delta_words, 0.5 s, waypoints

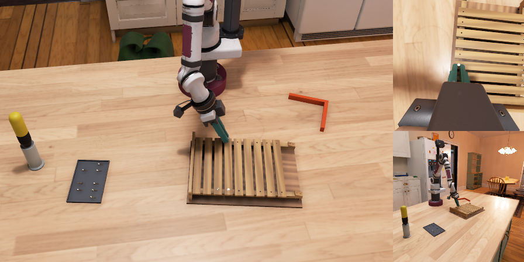R 85 939 840, 41 91 -2, -5 0 -100, 6. Camera 995, 0 74 68, 100 0 0

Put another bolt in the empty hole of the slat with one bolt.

R down 3 close 1
